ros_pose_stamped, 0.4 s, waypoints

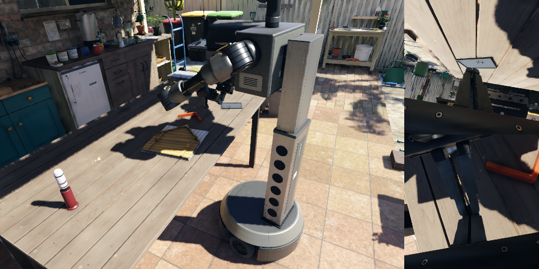R 401 -86 106, 0 55 -84, 100 -1 0, 2. L 401 -68 121, 0 -76 -65, 100 0 0, 7. Base. Camera -474 1141 767, 56 -65 -51, -78 -63 -4
right_pose: {position: {x: 0.4010, y: -0.0858, z: 0.1063}, orientation: {x: -0.680, y: -0.675, z: -0.203, w: 0.203}}
right_gripper: {position: 0.0017}
left_pose: {position: {x: 0.4012, y: -0.0678, z: 0.1213}, orientation: {x: 0.643, y: 0.642, z: -0.297, w: 0.294}}
left_gripper: {position: 0.0066}
base: {forward: 0.0000, left: 0.0000, turn_left: 0.000}

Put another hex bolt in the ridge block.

right_pose: {position: {x: 0.4012, y: -0.0858, z: 0.1062}, orientation: {x: -0.683, y: -0.672, z: -0.203, w: 0.201}}
right_gripper: {position: 0.0167}
left_pose: {position: {x: 0.4010, y: -0.0676, z: 0.1215}, orientation: {x: 0.645, y: 0.642, z: -0.292, w: 0.295}}
left_gripper: {position: 0.0001}
